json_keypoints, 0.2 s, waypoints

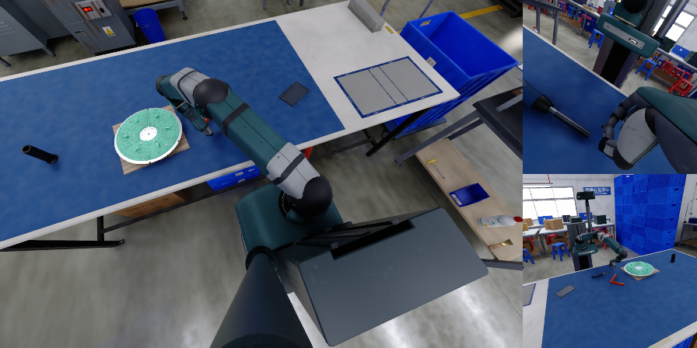R 519 222 37, 0 -29 -96, -99 -16 5, 0, tips 18 41 106, 19 53 107, 7 45 63. Base. Camera -7 155 721, 34 -12 -93, -33 -95 0
{"arm": {"points": [519.3, 256.9, 152.2, 528.8, 223.3, 37.0, 509.1, 220.1, 38.0], "thumb": [18.3, 40.5, 105.8], "index": [19.4, 53.0, 107.2], "middle": [6.6, 44.7, 63.1]}, "base": [0.0, 0.0, 0.000]}

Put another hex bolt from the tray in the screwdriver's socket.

{"arm": {"points": [518.6, 257.3, 130.7, 528.4, 224.3, 15.3, 508.8, 221.0, 16.3], "thumb": [17.8, 42.8, 104.2], "index": [19.9, 49.7, 105.2], "middle": [6.6, 44.7, 63.0]}}
